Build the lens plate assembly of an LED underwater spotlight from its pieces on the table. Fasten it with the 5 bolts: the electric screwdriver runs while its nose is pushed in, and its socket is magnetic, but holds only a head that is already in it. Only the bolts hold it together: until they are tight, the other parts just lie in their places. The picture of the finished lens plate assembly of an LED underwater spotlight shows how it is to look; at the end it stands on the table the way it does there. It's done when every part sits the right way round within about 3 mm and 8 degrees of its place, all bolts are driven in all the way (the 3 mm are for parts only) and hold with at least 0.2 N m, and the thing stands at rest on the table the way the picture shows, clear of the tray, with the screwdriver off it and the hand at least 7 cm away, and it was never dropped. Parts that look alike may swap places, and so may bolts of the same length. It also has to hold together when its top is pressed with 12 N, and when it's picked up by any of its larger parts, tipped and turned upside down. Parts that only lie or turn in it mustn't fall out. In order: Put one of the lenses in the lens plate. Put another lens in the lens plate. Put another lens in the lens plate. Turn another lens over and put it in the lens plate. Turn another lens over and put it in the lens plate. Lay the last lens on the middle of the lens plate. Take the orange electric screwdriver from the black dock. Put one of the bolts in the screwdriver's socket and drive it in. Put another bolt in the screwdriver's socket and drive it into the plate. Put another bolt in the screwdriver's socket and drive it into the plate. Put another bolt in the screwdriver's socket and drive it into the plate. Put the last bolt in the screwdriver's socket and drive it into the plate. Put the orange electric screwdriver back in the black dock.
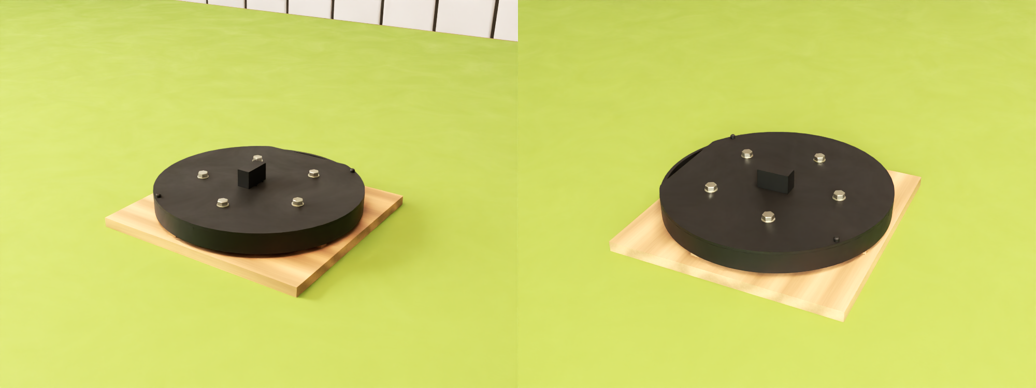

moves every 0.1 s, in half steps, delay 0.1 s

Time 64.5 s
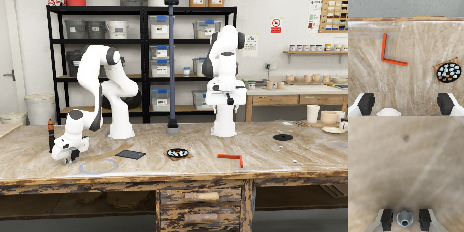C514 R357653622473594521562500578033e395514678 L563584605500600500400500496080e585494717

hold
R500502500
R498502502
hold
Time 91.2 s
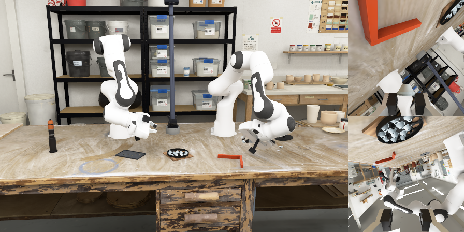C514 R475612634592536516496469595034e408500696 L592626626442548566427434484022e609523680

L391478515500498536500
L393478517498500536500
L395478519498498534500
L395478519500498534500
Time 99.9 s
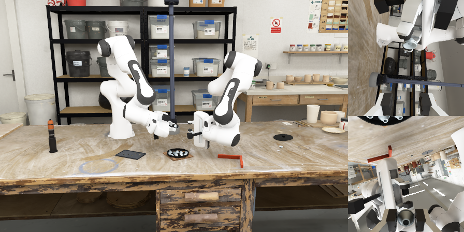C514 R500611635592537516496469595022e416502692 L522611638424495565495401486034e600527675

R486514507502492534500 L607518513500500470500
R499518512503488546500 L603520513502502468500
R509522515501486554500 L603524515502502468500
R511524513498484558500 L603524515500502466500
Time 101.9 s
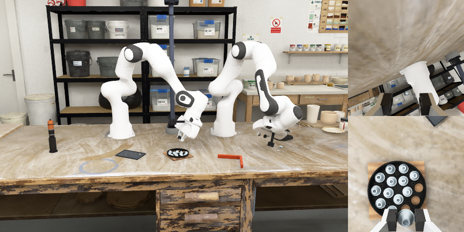C514 R508633648452586483455493589022e450511698 L631632660462565566408464482034e612509696

R515524513475458520500 L600520537500502466500
R515524511477462515500 L602520539500502466500
R510528507485472509500 L596520536502502468500
R506534504492482505500 L582518531502502474500
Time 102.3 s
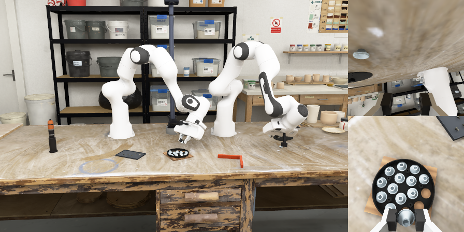C514 R511638650451575455432500574022e457514701 L652636668478571567403487482034e615509697

R500538502 L559518520499502480500
R502532502 L535518510499500486500
R500518500 L518526501501502492500
R500508500 L512534497500502496500
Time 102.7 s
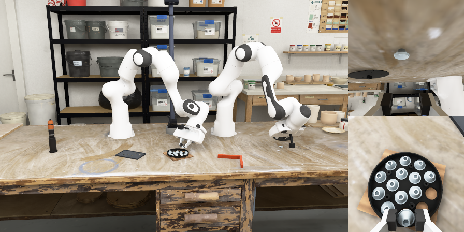C514 R511645651451573451429500570022e461518701 L663640672486573567402499481034e617511696

L506538498
L502530498
L498518498
hold
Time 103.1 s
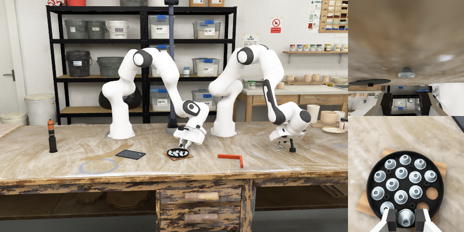C514 R511645651452573451429500570022e461518700 L664647671487573568402500482034e619515692

L500502500
hold
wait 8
R502504500
R504510500
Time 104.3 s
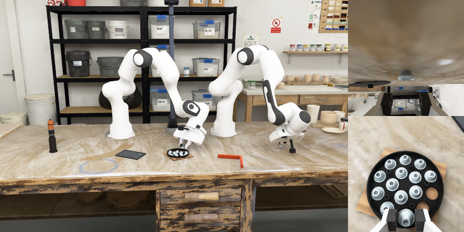C514 R512645651452573451429500570022e461518700 L664647671488573567402500482034e619515692

R504512500
R502510500
R500510500
R498512502
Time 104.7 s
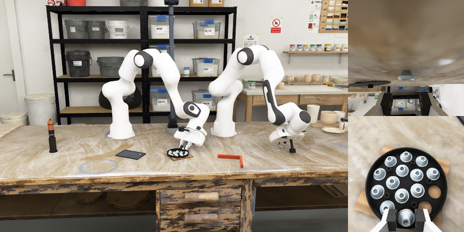C514 R512648651452573451429500570022e462520700 L664647671488573567402500482034e619515692

R500510502
R502506502
R502504500
R502504500
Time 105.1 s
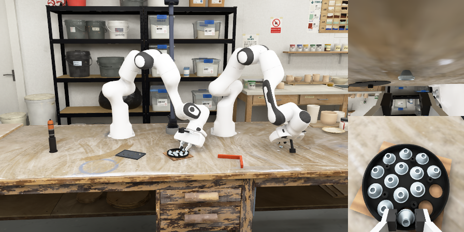C514 R512649651452573451429500570022e463521699 L664647671488573567402500482034e619515692

R502504500
hold
R502502500
R502504502
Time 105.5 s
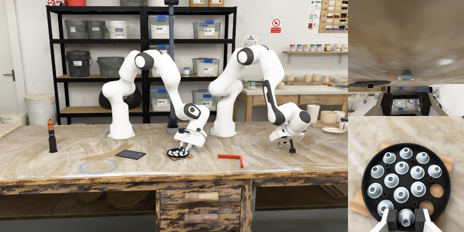C514 R512650651452573451429500570022e463522699 L664647671488573567402500482034e619515692

hold
hold
hold
hold
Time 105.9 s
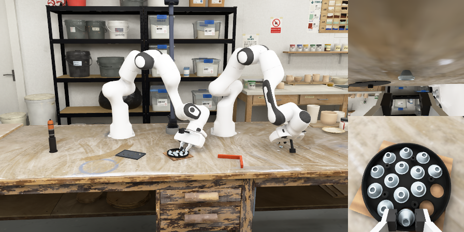C514 R512650651452572451429500570022e463522699 L664647671488573567402500482034e619515692

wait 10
R500502500
R498502500
hold
R498504500
R500504502
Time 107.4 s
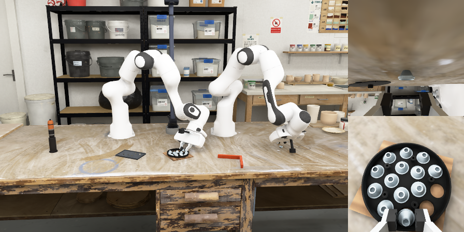C514 R512650651452573451429500570022e463522699 L664647671488573567402500482034e619515692

hold
R502504504
hold
R504504504
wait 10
R504504504502498500514
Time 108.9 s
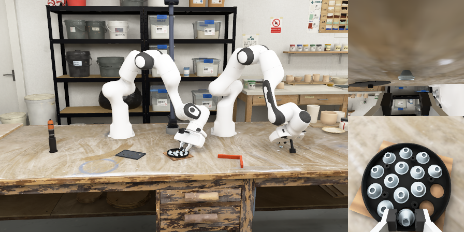C514 R512650651451572451429501571022e463522699 L664647671488573567402500482034e619515692

R504504504502498500504
hold
R500506502500500500496
hold
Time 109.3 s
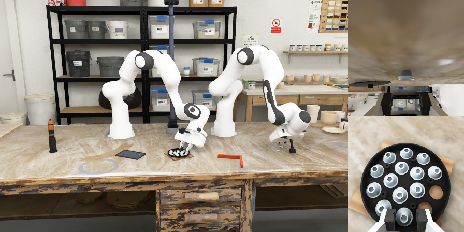C514 R513650652452573451429500570026e463522699 L664647671488573567402500482034e619515692

hold
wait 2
R500504502500500502503
R500504502500500502503
R500504502500500500503
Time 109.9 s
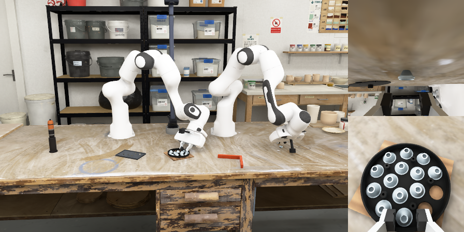C514 R513650652452572451429500570026e464522699 L664647671488573567402500482034e619515692

R500504502500500500503
R500504502500500500503
R500504502500500500503
R500504502500500500503
R500504502500500500503
R500504502500500500503
R500504502500500500503
R500504502500500500503
R500504502500500500503
R500504502500500500503
R500504502500500500503
R500504502500500500503
R500504502500500500503
R500504502500500500503
R500504502500500500503
R500504502500500500503
R500504502500500500503
R500504502500500500503
R500504502500500500503
R500504502500500500503
R500504502500500500503
R500504502500500500503
R500504502500500500503
R500504502500500500503
R500504502500500500503
R500504502500500500503
R500504502500500500503
R500504502500500500503
R500504502500500500503
R500504502500500500503
R500504502500500500503
R500504502500500500503
R500504502500500500503
R500504502502500500503
R500504502502500500503
R500504500500500500503
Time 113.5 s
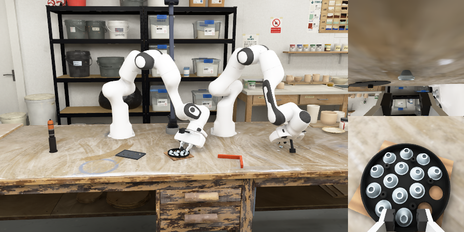C514 R513650652452573451428500570027e464522699 L664647671488573567402500482034e619515692

R500504500500500500503
R500504500500500500503
R500504500500502500503
R500504500500502500503
R500504500500500500503
R500504500500500500503
R500504500500500500503
R500504500500502500503
R500504500500500500503
R500504500500500500503
R500504500500500500503
R500504500500502500503
R500504500500502500503 L500504502
R500504500500500500503 L500508506
R500504500500500500503 L498512506
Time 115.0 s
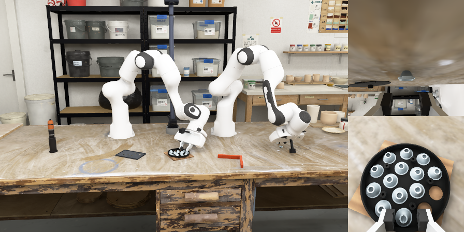C514 R513650652452573451429500570028e464522699 L664648671488573567402500482034e619515692

R500504500500502500503 L500512504
R500504500500502500497 L498512502
L500512502
L498510502
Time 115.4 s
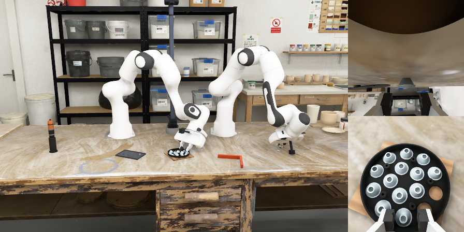C514 R513650652452573451428500570028e464522699 L664650672488573567402500482034e620516691

R500504500500500500507 L500506500
L500504500
L500504498
L498502500
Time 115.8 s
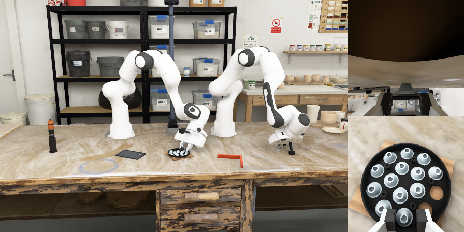C514 R513650652452573451428500570025e464522699 L664652672488573567402500482034e620517690

hold
hold
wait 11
L500500500500500500496
hold
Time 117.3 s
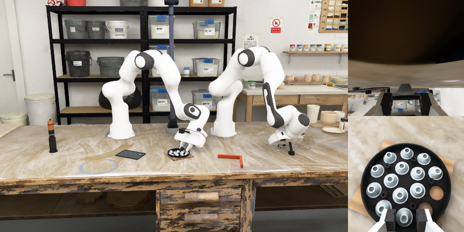C514 R513650652452573451429501570025e464522699 L664652672488573567402500482034e620517690

L500500500500500500496
L500500500500500500496
L500500500500500500496
L500500500500500500496
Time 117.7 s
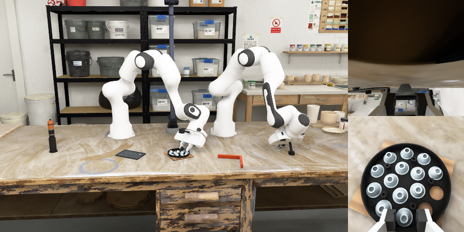C514 R513650652452573451429501570025e464522699 L664652672488573567402500482026e620517690

L500500500500500500496
L500500500500500500496
hold
L500500500500500500496
L500500500500500500505
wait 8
L500498500
L500490500
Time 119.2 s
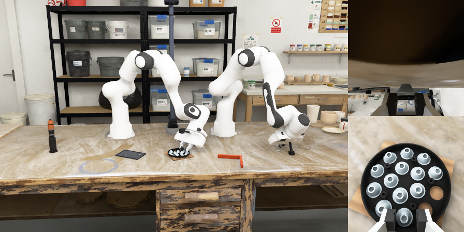C514 R513650652452573451428501570025e464522699 L664652672488573567402500482022e620517690

L498478498
R498494502 L496458498
R498482502 L490446497500500502500
R498458500500502500500 L475446490499500508500
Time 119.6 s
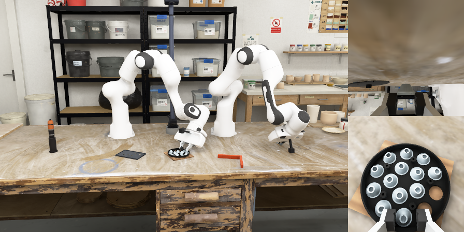C514 R513649652452573451428500570025e463522699 L663646672488573567402500482022e619515693

R496442498502506498509 L451458483501500516500
R488438495508516497500 L423470475500500524500
R478448493514528493500 L406476470500500530500
R469462486521538487500 L396480465500500534500
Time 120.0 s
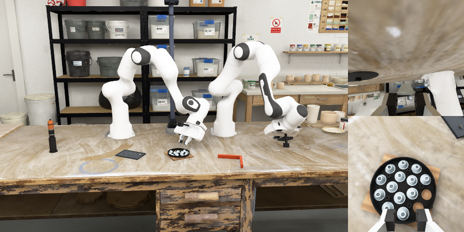C514 R511638651450575457434499575032e458515701 L651637668479571567402487483022e615509697

R463474484525544482500 L394480461500498534500
R459480483528544476500 L392480461500498536500
R459480485528542474500 L390480463498498536500
R461480483526542470500 L390480465498498536500
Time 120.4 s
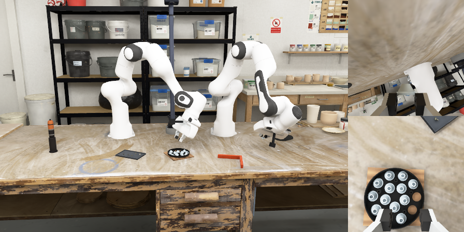C514 R504633649453587485458492590034e449510699 L629633661463564567408464483022e612508696

R463480484526540466500 L392480465500498534500
R465480484524536463500 L392480465500498534500
R465480484523534459500 L392482467500498534500
R469478484521532457500 L396482467498498536500
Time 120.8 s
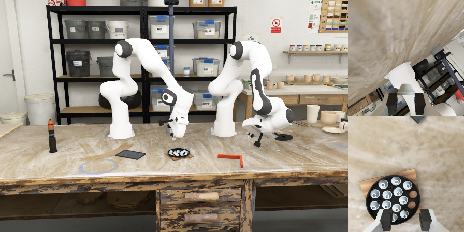C514 R496629645475596511480483596034e438505698 L606629654448554566419443484022e610509694

R467478482519532455500 L398480467498498536500
R471478486519530453500 L398476469498498534500
R471480486515528451500 L394476473500498534500
R471480486511526451500 L393478477500498534500
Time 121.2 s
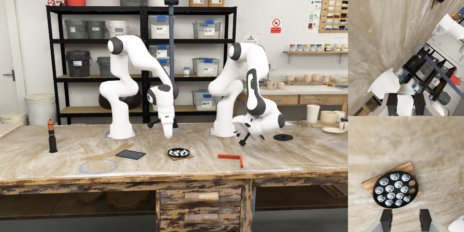C514 R490624642510596526494475597034e428500700 L585624647437541566435425485022e608511691

R469480484511524451500 L391480479500498534500
R471480482509522448500 L385482479498498534500
R473480482507520446500 L383484476500498536500
R475480482505518446500 L389480477500498534500
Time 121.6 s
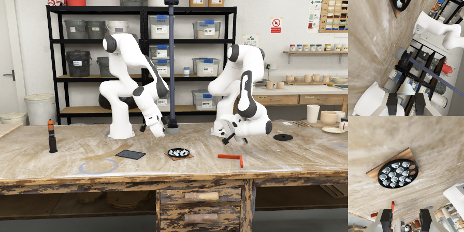C514 R484620639547584527499470595034e421498702 L562620643429525565455412485022e606515687

R475478482505518446500 L393476481500498534500
R479476483503516446500 L391472485498498534500
R483478483501516446500 L389474487498498534500
R495480486499512452500 L389476485500498534500
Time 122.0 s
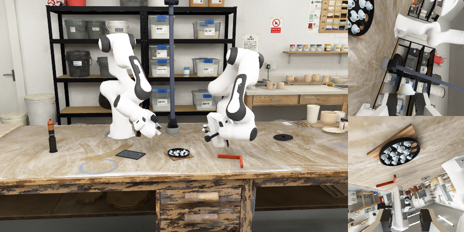C514 R480615636578559522498468595034e416497701 L539615640425508566478403486022e604520681

R511484491501510460500 L391478487500498532500
R534488496500506472500 L400484490500498524500
R552494499501504482500 L412488490499498516500
R562498502 L424496493499498510500
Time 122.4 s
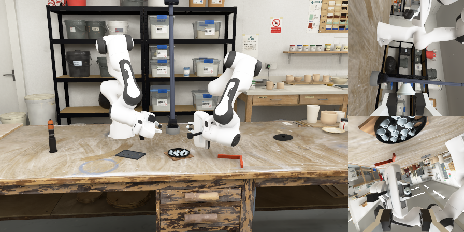C514 R484612634591538516496470595034e412499696 L518610637425493566497401487022e600527675

R558502502 L436502494
R544500503 L452502495
R528502504 L468502496
hold
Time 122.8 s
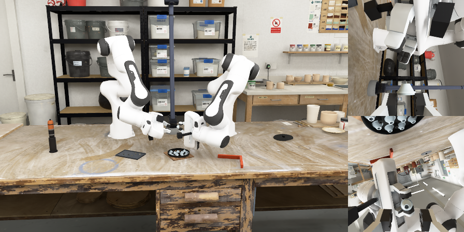C514 R494612635592536516496469595034e415501693 L505610636425491565501401487022e595531672

L496502500
R500498500 L500500498
hold
hold
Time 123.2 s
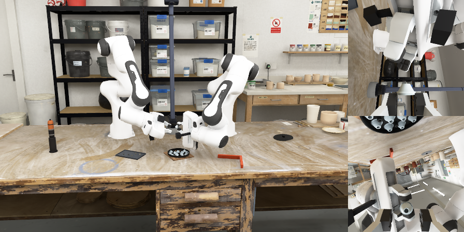C514 R495612635592536516496469595034e415502693 L504610636425491565501401487022e594532672

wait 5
R504500498
R512500497
R518498497
R520496499
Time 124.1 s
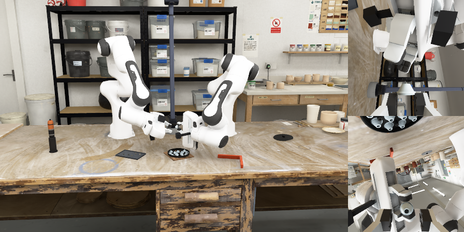C514 R496612634592536516496469595034e416502693 L504610636425491565501401487022e594532672

R520498499
R518500501
R514500503
R512500503
